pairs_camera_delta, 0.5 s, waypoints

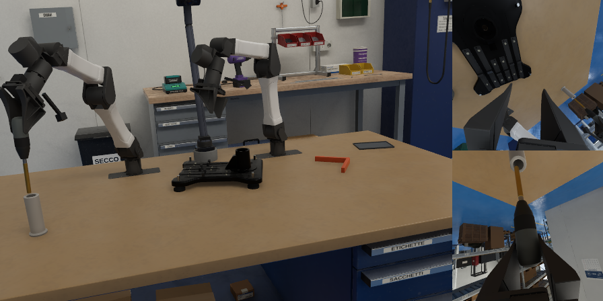R -541 -55 1106, -20 82 -54, 95 3 -31, 37. L -35 -130 1444, -22 97 -12, -43 -21 -88, 54. Camera 1251, -6 -96 -26

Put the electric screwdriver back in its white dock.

R: position x=+3 y=+17 z=-3 rotation rx=+1.3 ry=-0.3 rz=-0.8 grip=-10 | L: rotation rx=+0.1 ry=+0.0 rz=-0.1
